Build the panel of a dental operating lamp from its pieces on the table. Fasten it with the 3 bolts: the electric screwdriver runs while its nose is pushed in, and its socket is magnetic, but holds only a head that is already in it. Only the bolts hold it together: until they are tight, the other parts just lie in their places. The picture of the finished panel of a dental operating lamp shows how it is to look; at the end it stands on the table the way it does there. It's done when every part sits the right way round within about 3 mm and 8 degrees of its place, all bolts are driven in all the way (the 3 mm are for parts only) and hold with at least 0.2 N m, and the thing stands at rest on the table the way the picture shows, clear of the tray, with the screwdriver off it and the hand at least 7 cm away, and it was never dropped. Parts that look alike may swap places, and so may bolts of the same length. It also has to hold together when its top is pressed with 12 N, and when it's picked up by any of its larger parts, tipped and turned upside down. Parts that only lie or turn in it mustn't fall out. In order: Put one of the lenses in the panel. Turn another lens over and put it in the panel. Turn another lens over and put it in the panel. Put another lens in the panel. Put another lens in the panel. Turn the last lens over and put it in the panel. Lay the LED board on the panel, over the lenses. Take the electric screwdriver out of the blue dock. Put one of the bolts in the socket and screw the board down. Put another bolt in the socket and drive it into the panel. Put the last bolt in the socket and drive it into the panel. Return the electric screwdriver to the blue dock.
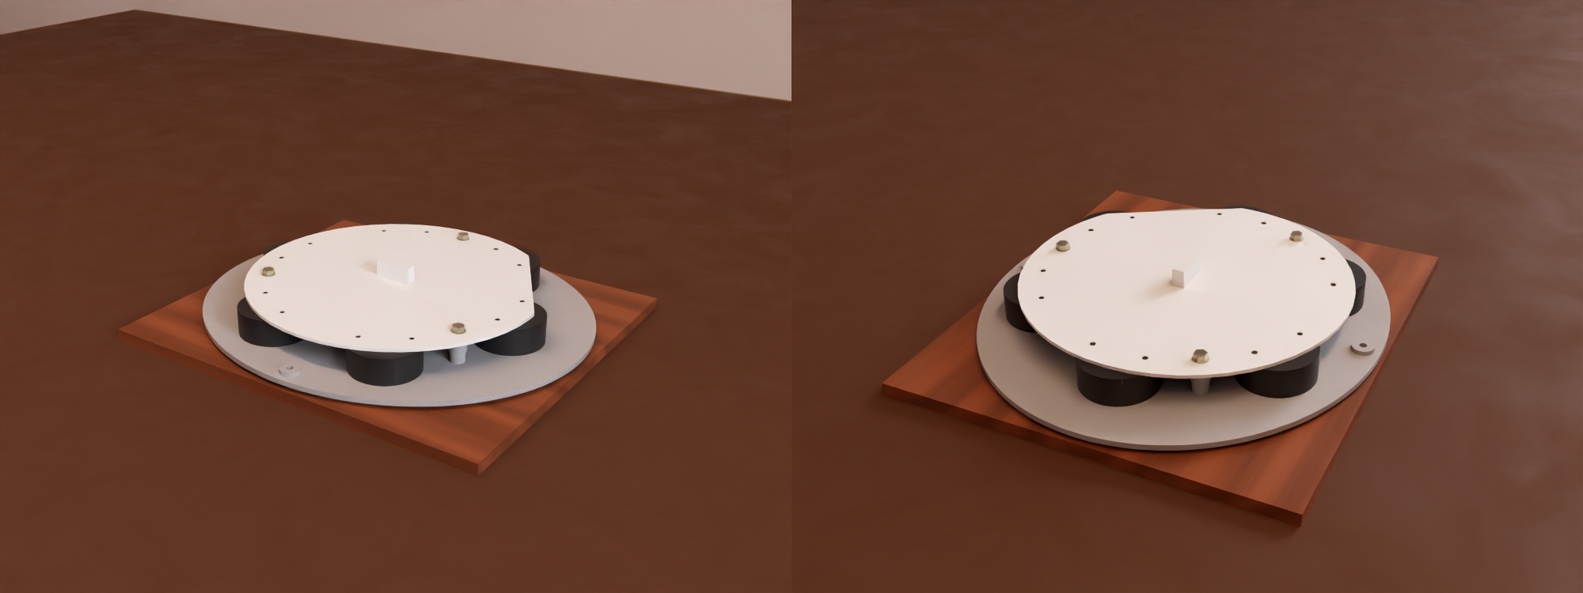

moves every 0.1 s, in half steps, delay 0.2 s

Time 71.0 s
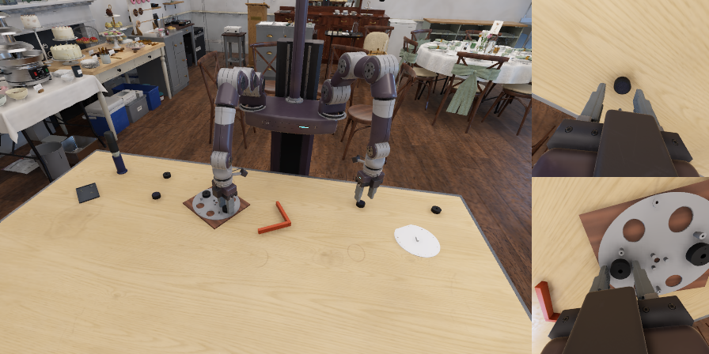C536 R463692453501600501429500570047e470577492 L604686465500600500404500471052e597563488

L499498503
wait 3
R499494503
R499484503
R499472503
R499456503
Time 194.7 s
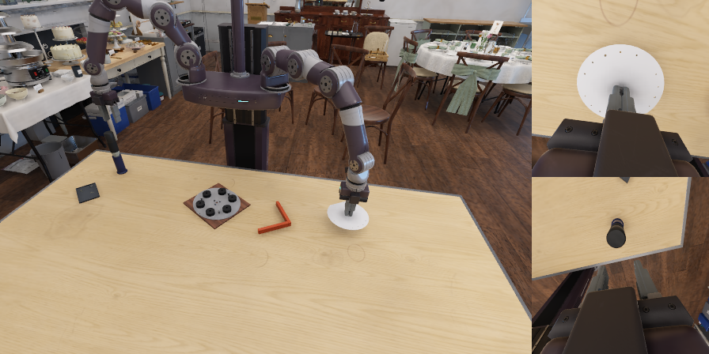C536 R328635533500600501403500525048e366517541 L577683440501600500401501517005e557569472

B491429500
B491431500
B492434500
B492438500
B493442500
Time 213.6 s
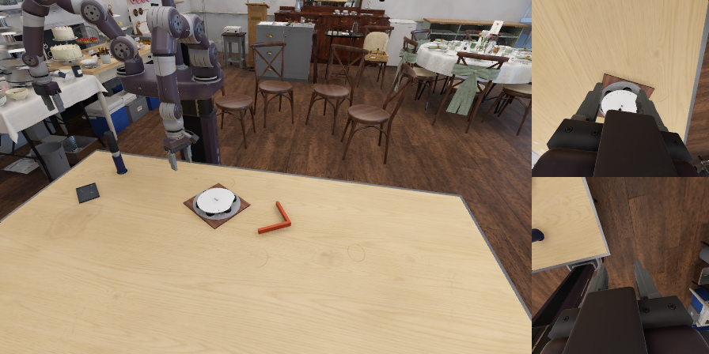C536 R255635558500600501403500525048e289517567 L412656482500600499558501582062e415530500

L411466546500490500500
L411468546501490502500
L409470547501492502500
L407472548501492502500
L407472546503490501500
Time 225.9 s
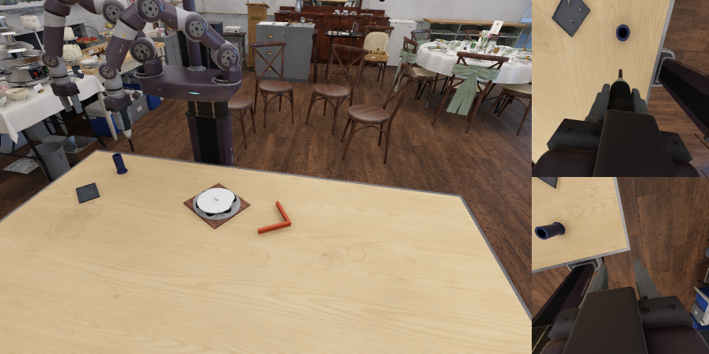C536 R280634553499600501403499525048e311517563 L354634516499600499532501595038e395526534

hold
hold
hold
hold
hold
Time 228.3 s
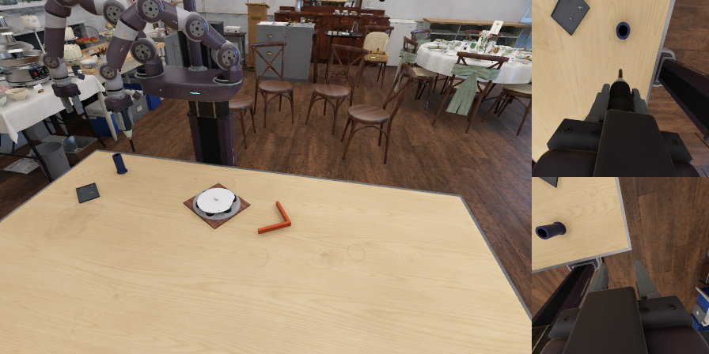C536 R279635553500600501403500525019e314518562 L354634516500600499532501595038e398526534

R521534441500512500500 L575496483500480500500
R525542426498514501500 L595498479500476500500
R529544418498514501500 L604498478500474500500
R528546417498516501500 L606496479499472498500
R526548417498516501500 L609494480501472497500
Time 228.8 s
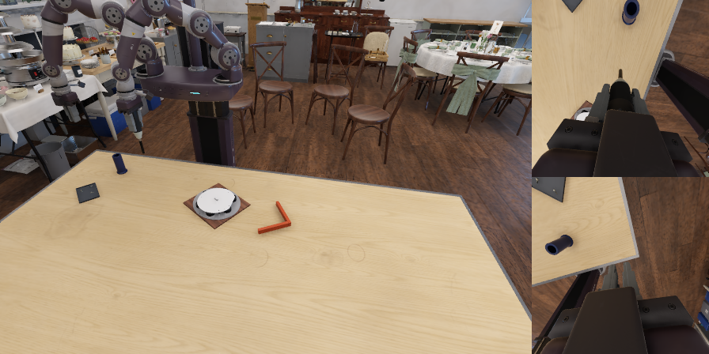C536 R283643539500600501406500533013e312525550 L371635512499600499517501599038e407518530

R526548417498516501500 L609496480501472497500
R528548417498514501500 L608496478499472498500
R528548417498514501500 L607496476499472498500
R525546416498516501500 L608496478499472498500
R525546416498516501500 L606496479499474498500
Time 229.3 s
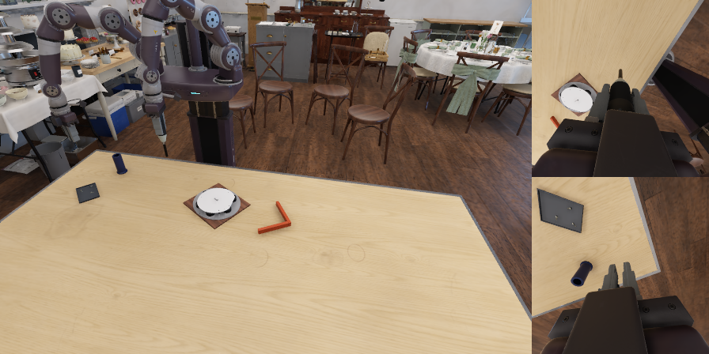C536 R290657517500600501411499546013e314538533 L399634506499600499491501600038e421512523

R526548417496516502500 L606498479499474498500
R526546417496516502500 L606498479499472498500
R525546416498516501500 L608498478499472498500
R525546416498514501500 L608498478501472497500
R525546416498514501500 L607496476501472497500
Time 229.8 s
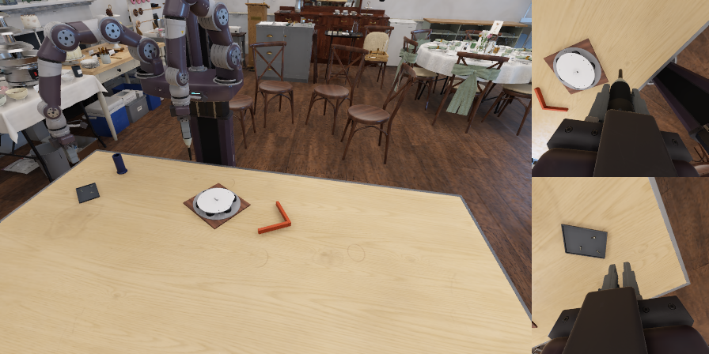C536 R296669494499600501419499559013e320553519 L426635500499600499467501594038e438510516

R524544418496514502500 L608496478499472498500
R525542425496514502500 L608498478499472498500
R520532444497512499500 L608496478499472498500
R511520465 L609494476499472498500
R506508484 L607496476499472498500
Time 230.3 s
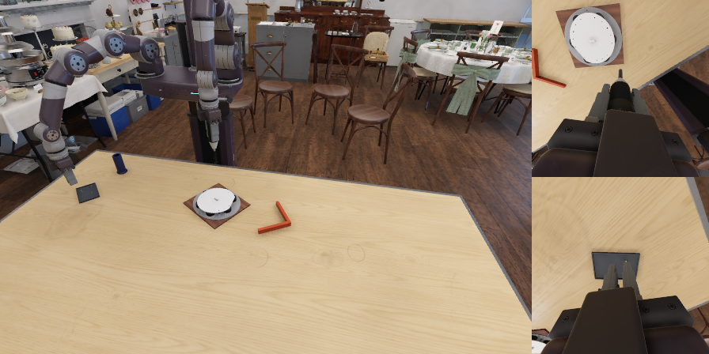C536 R302682473499600501427498568013e326572510 L454635494500600499444500583038e458510511

R503500497496502502500 L608498478499474498500
L608496478501474497500
L607496476501472497500
L607496476499472498500
L608496478499472498500
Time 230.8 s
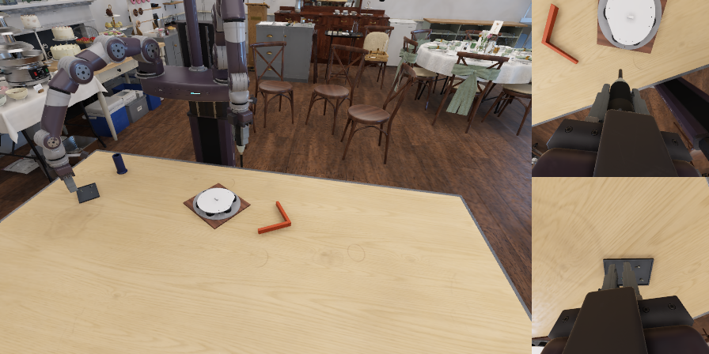C536 R303683470499600500429499570013e327574510 L483635488500600500425500566038e477512511

L604496478499474498500
L596498481499476498500
L574498486499482498500
L544496492499488498500
L520494496
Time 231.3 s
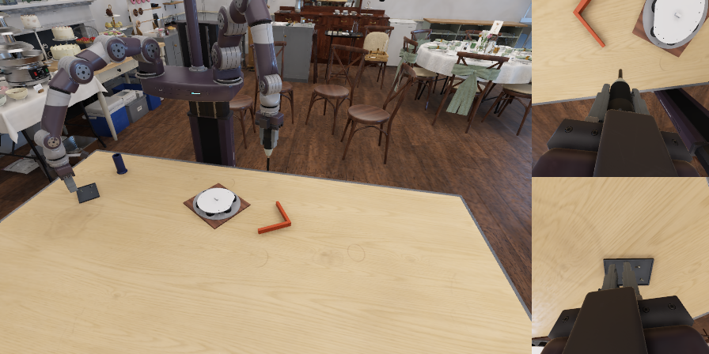C536 R303683470499600500429499570013e327574510 L507635483500600500413500549038e489516511

L506494500
hold
hold
hold
hold
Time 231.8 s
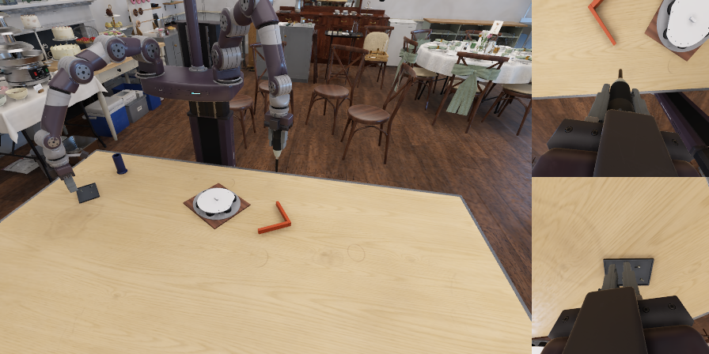C536 R303683470499600500429499570013e327574510 L513635481501600499410501544038e492517511

hold
L499496503
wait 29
R499498503500496500497
R499500503500490500506
R500500504500480500500
R500500511497464499500
R499500513496450500500
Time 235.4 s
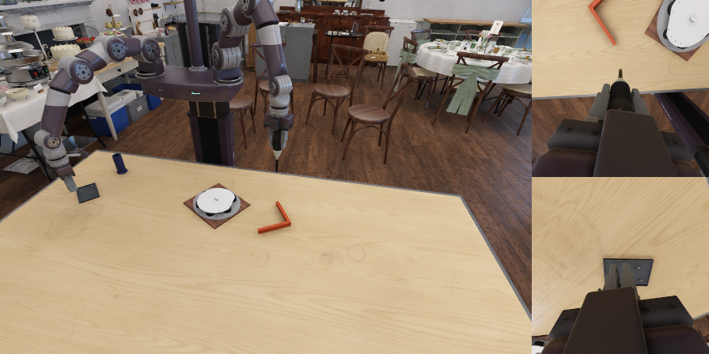C536 R303684470499600500425499566009e327574510 L513635481501600499410501544038e492518511

R500500515496440500500
R502500514496436500500
R501500513495436498500
R502502514495436498500
R502502514494436500500
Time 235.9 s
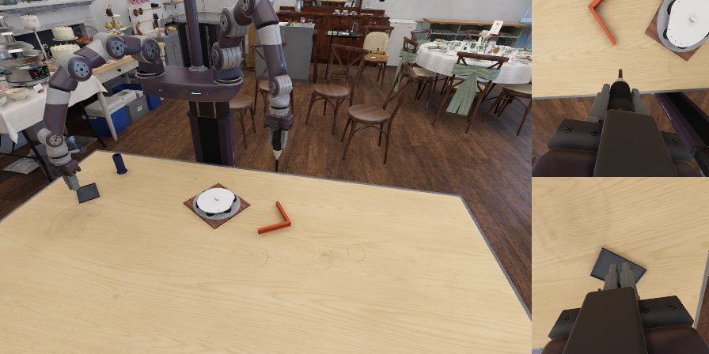C536 R304684473501600496401502517009e325572511 L513635481501600499410501544038e492518511

R502502514494436500500
R502500514496436500500
R502502514496436500500
R502502514496436500500
R501502513496436500500
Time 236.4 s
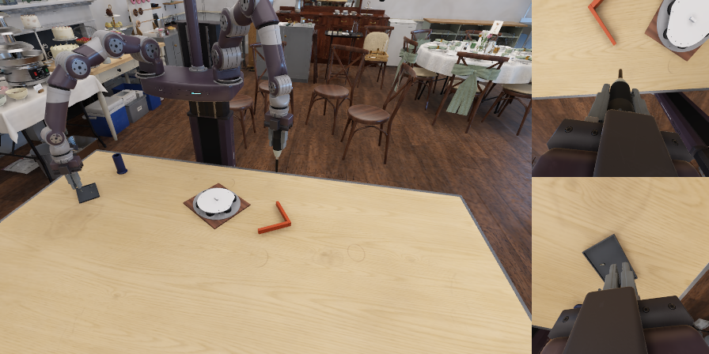C536 R304685477505600493409501459009e324571513 L513635481501600499410501544038e492518511

R501502513496440500500
R501508513496450500500
R499516509497464499500
R500520506499480498500
R502516504
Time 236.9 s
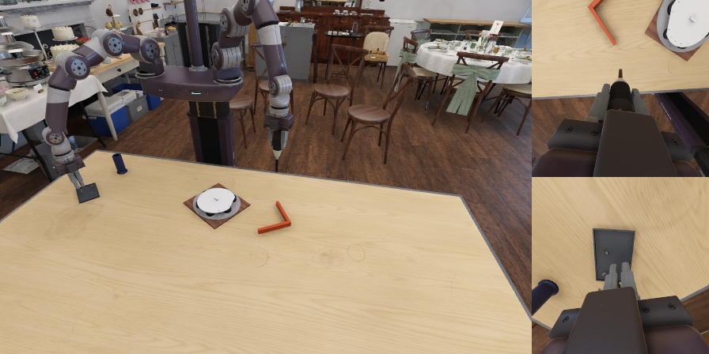C536 R305687479508599493437500422009e322572515 L513635481501600499410501544038e492518511

R501510502498498501500
hold
hold
hold
hold
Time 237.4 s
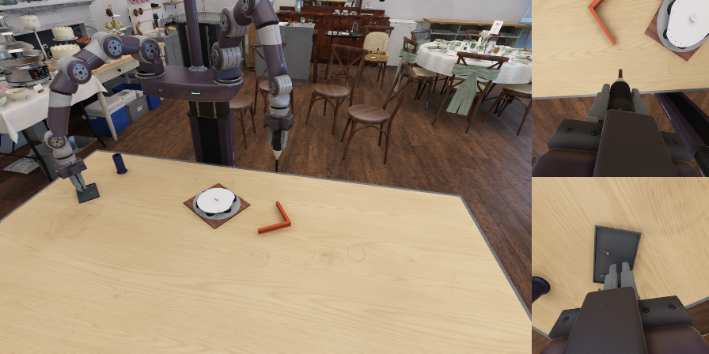C536 R305690479509599493442500419009e322575515 L513635481501600499410501544038e492518511

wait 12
R499498503500500500504
R499502503
R501506502500498500500
R500512500
R500516500500496500500
R500516500
R501510502
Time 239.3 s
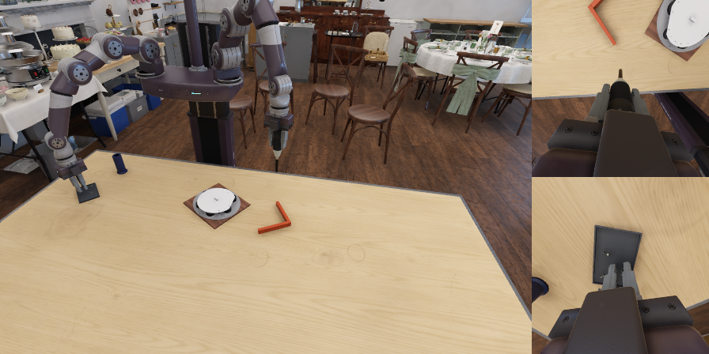C536 R305692479509599493443500418013e322579515 L513635481501600499410501544038e492518511

R499506503
hold
R499500503
R501500502499500498496
hold
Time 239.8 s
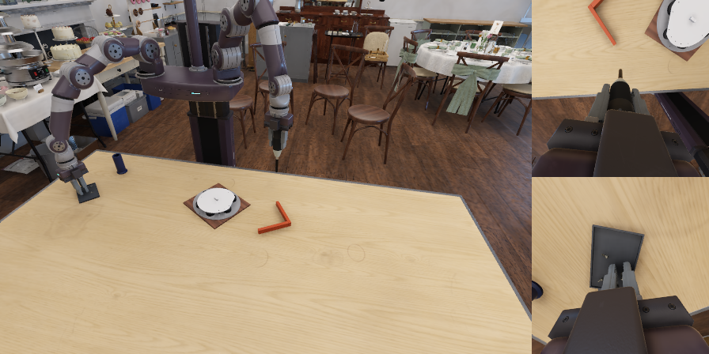C536 R305695479509599494444500417013e322581515 L513635481501600499410501544038e492518511

R499498503500500500495
R499498503500500500497
hold
R498500501500500500497
hold
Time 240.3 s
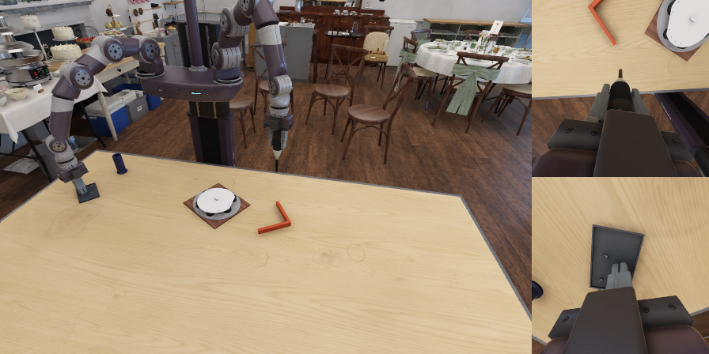C536 R305695479510599494444500417002e322581515 L513635481501600499410501544038e492518511

R501498502
R501498502498500501504
hold
R499498503500500500500
hold
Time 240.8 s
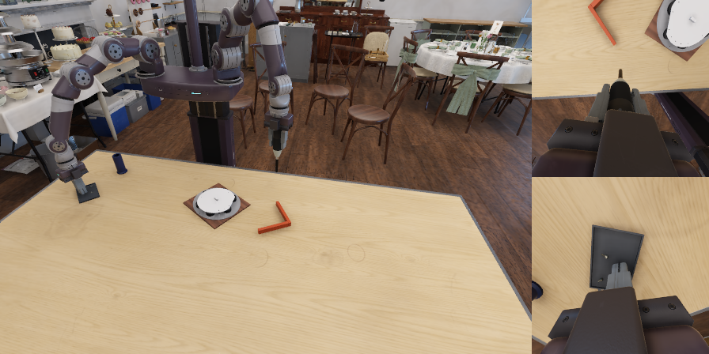C536 R305695479509599493444500417002e322581515 L513635481501600499410501544038e492518511

hold
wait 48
R501498502500500500490 L497496503500498500500
R501492502 L486498504502496504500
R501482502 L468502502502496510500
R507464501502504499500 L440514497503492518500
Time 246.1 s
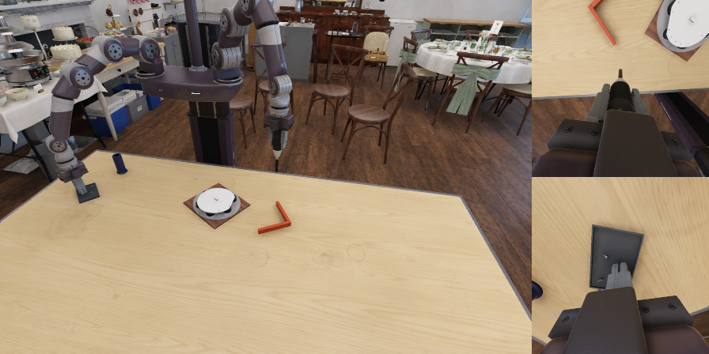C536 R305695479509599494444500417002e322581515 L513635481501600499410501543038e492518511

R519452503506512498500 L413522495506486524500
R542458502511528495500 L397528493508482529500
R568472502518542492500 L389528495508482534500
R588486502525554492500 L387530494506482534500
R597494503527562491500 L387530494506482534500
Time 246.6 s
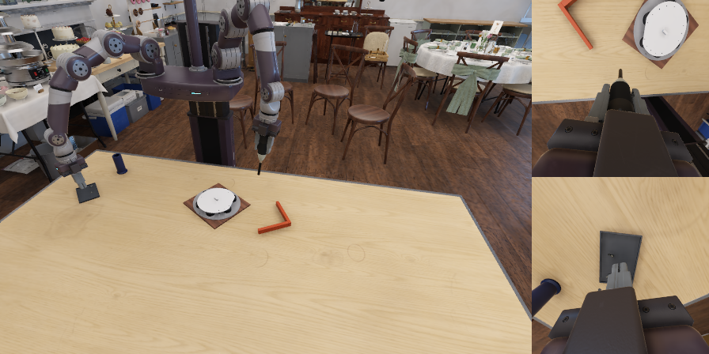C536 R311686479510599497433505426002e327570512 L493641480481598504407481532038e489523504

R598498502527564491500 L387528494506480534500
R600498501526564489500 L387526494506480534500
R600498501526564489500 L386524492506480534500
R600498501526564489500 L388524493506482534500
R602498500527564491500 L396522494507482532500e472554464
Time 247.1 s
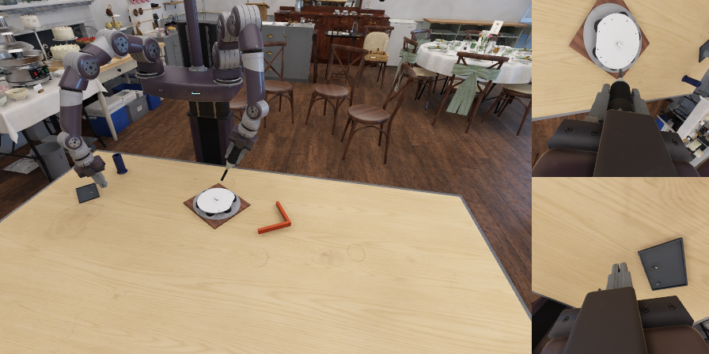C536 R336685479520597512405522477002e339570505 L463650477452588504414452514038e482535495

R601496498527564491500 L406520494506484530500
R603496498526566489500 L435512495502488521500
R604498500526566489500 L463506500501492513500
R603498498526564489500 L483498501
R603498498526564489500
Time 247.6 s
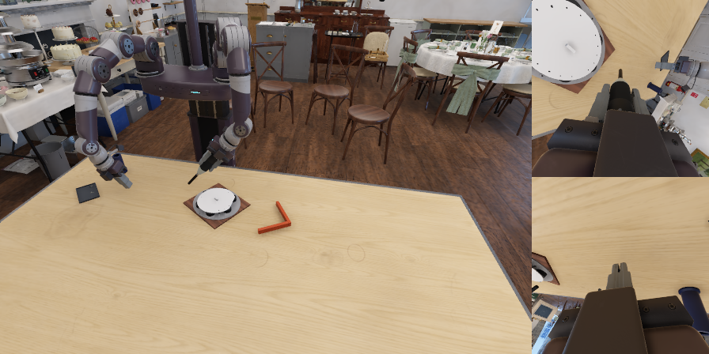C536 R360685479534592518409527533002e349571502 L441656475433574501426433501038e476545489

R602496496526566489500
R602496494524566490500
R601496492524566490500
R599498493524564490500
R593498493524560490500
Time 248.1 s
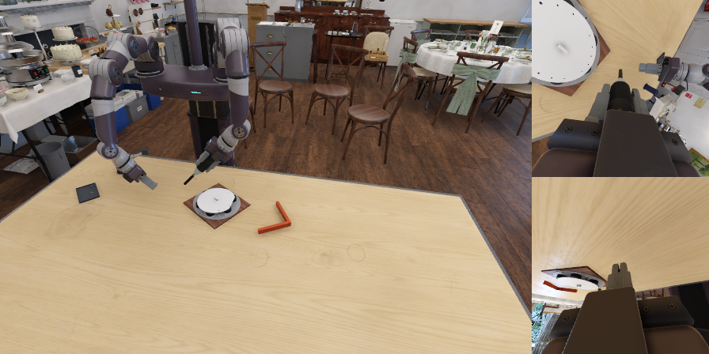C536 R388684477550585514446518582002e360573501 L439656475431573500427431500038e476546489

R583498495522556491500
R558496497515540494500
R534498499508524494500
R513498501
R503498503
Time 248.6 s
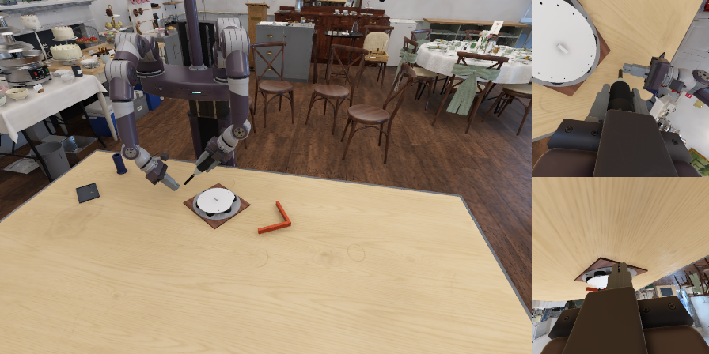C536 R411684475560580502495501600002e373574501 L439656475431573500427431500038e476546489

hold
hold
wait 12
R501496502
R505492502
R507490501
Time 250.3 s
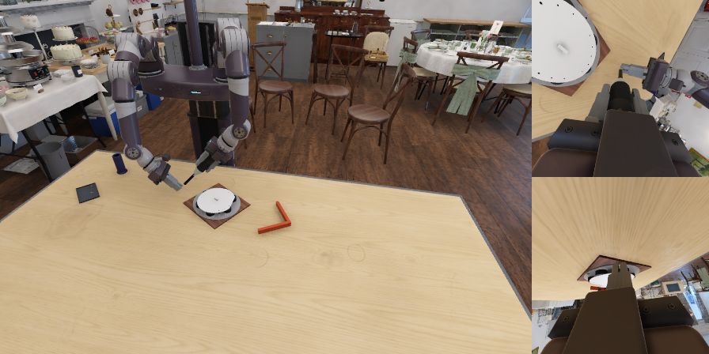C536 R412684475561579501498500600002e373574501 L439656475431573500427431500038e476546489

R507490501
R507488501
R505490502
R503494503
R502494504
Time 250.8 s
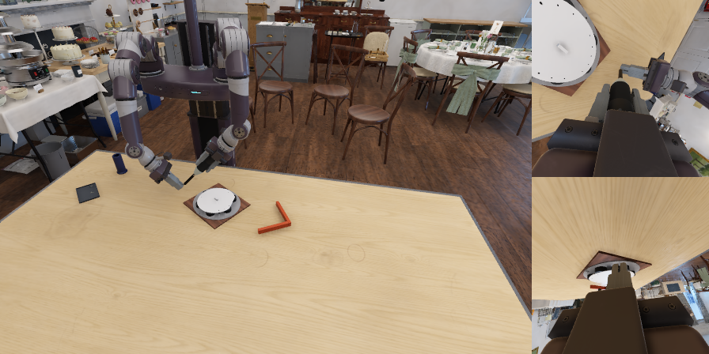C536 R414682475561579501498500600002e375572501 L439656475431573500427431500038e476546489

R501494502
R503496501
R502496499
R503496501
R502498504
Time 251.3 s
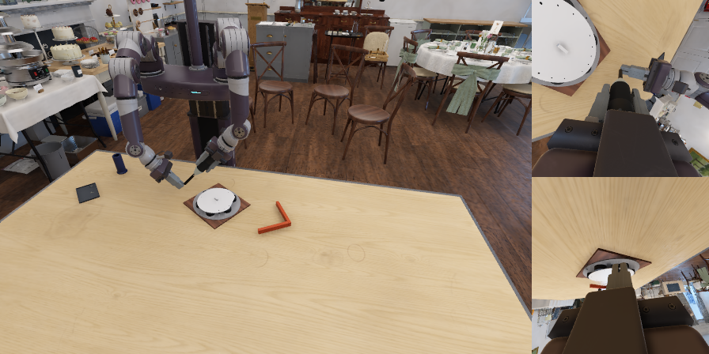C536 R415681475561579501498500600002e376572501 L439656475432573500427432500038e476546489

R503498507
R502498504
R502498499500500500500
R501498502
R500498506
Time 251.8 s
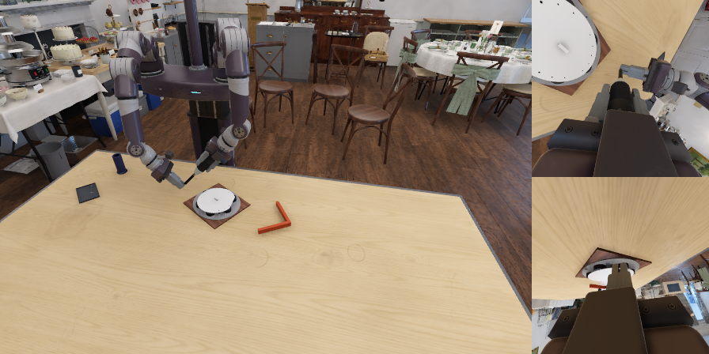C536 R416681475561579501498500600002e376572502 L439656475432573501427432500038e476546489

R498498505500500506500
R496496502498500512500
R494494502500500515500
R495494504501500517500
R496494502501500517500
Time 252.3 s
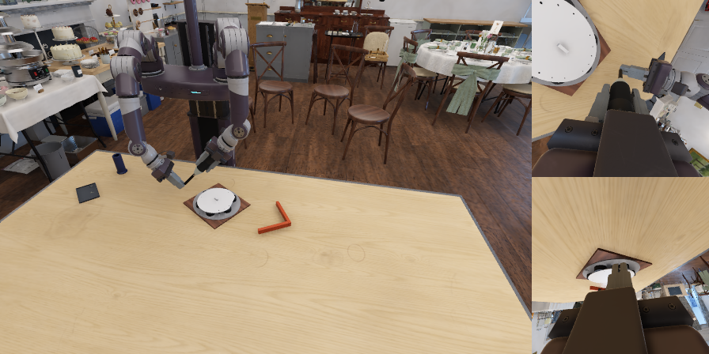C536 R415681475556583500499501600002e378569502 L439656475432573500427432500038e476546489

R496496502499500513500
hold
hold
hold
R499496503
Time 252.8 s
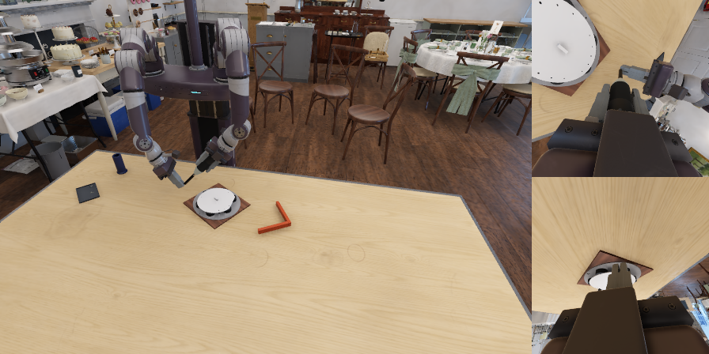C536 R415681475547588500499500600002e382566502 L439656475431573500427431500038e476546489

hold
L499496503497502499500
L499498503489512500500
L497498503478522500500
L497498503472528501500
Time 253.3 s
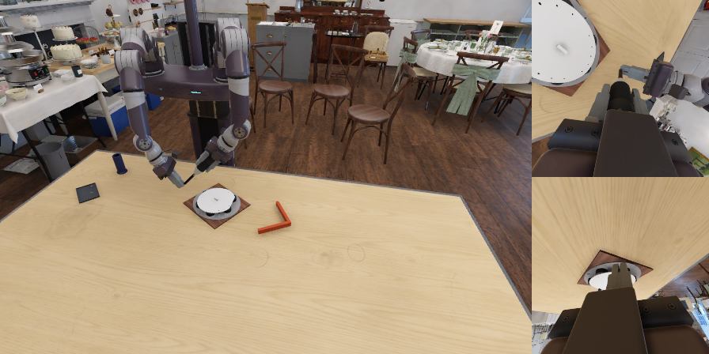C536 R415680475547588500499500600002e382566502 L439656475431572501428431505038e476546489

L497498503471530499500
L497498503471528499500
L499498503473528498500
L499498503474528500500
L496498502471530499500
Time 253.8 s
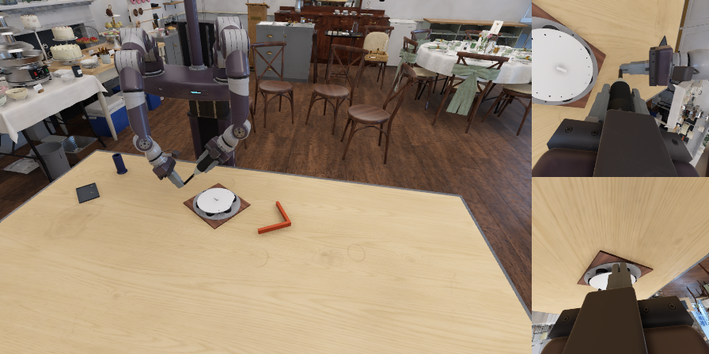C536 R415681475547589500498500600002e382566502 L439656475431572500434437540038e475546490

L497498503471530499500
L497498503471528499500
L499498503474528500500
L499498503474528500500
L497498503471530499500
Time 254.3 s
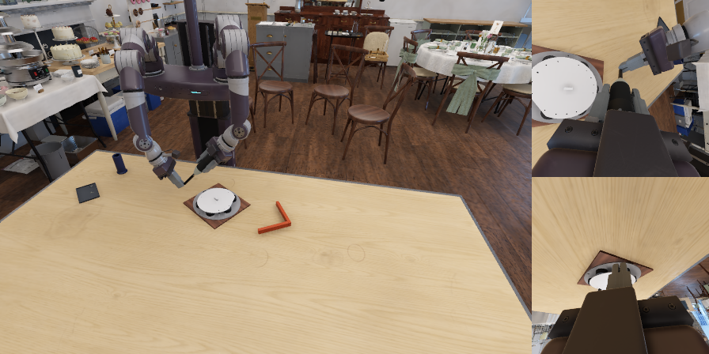C536 R415681475546589500499500600001e382566502 L439656475431572500447450568038e475547491

L497498503471530499500
L496498502473528498500
R499496503500500500500 L497498503476526499500
L499498503483516501500
L499498503494506500500
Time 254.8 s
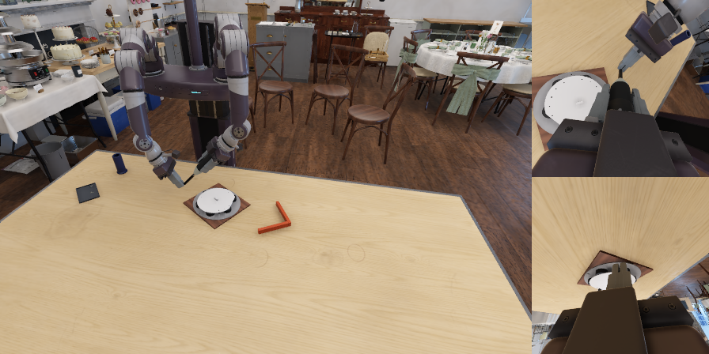C536 R415681475546589500499500600001e382566502 L438656475431572500470471591038e475547492

hold
R499498503
hold
hold
Le493508525
R499498503500500500514
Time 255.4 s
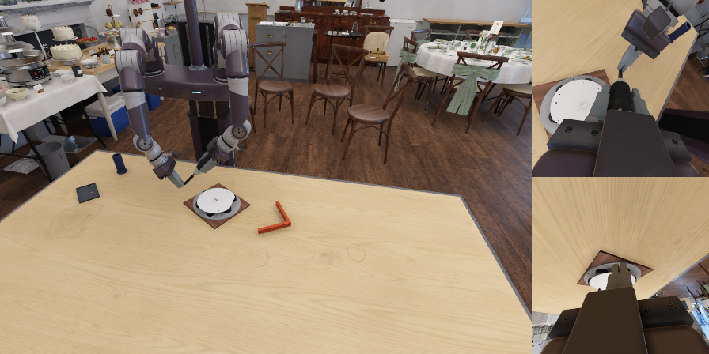C536 R415681475546589501498500600002e382566502 L439656475431572500473474593038e475547492

R499498503500500500510
hold
hold
hold
hold
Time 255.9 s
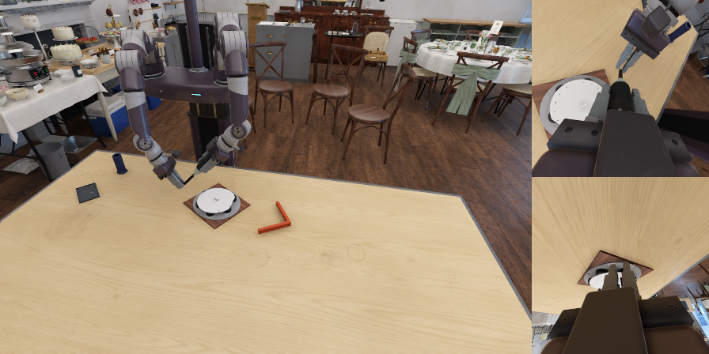C536 R415681475546589500499500600012e382566502 L438656475431572500473474593038e474548495

hold
R497496503 L502492504
R495494504 L505488502
R495492504 L509484501
R495492504 L512484502
R497494503 L508488503
